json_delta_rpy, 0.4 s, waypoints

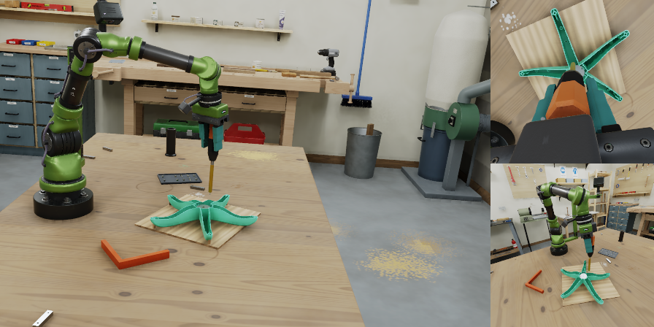R 435 -5 236, 8 13 -99, 82 -57 0, 36. Camera 527 -1404 626, 1 95 -30, 100 2 7

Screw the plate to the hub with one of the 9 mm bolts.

{"arm": {"position": {"x": 3.4, "y": -26.1, "z": -12.4}, "rotation": {"roll": 0.0, "pitch": -0.2, "yaw": -0.1}, "grip": 0.27}}
